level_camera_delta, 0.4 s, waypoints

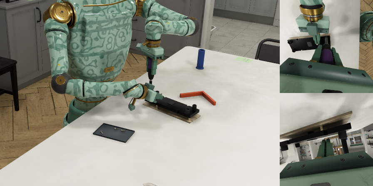R 128 791 1671, 67 44 61, -67 -1 74, 3. L 83 671 1695, 0 100 0, -53 0 85, 31. Base. Camera 851, 2 42 91, 100 -5 0

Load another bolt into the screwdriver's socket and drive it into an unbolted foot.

R501511500500500500497 L500505500500500500470 B500500500
